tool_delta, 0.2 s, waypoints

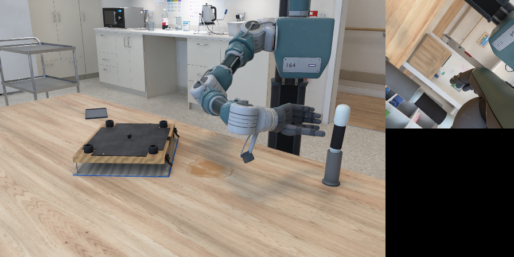R 331 317 915, 97 9 -23, 21 14 97, 96, tips 15 -12 123, 21 106 124, 4 106 125, -12 107 122, -28 104 103. Base. Camera 472, 0 32 95, 100 1 0

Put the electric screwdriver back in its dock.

done
